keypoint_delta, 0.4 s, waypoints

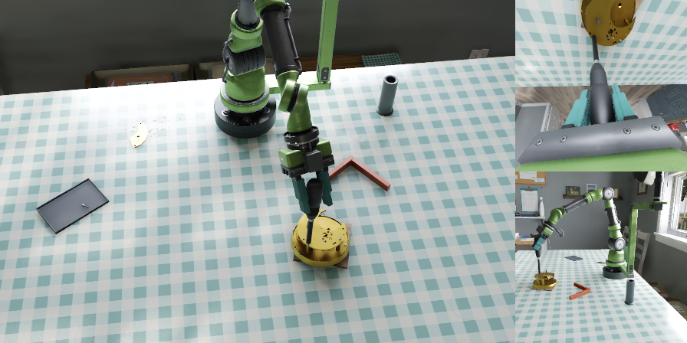R 112 994 763, 22 82 -52, 92 0 39, 39. Camera 1974, 0 76 65, 100 0 0

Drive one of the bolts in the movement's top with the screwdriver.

R500501500511500503492499495
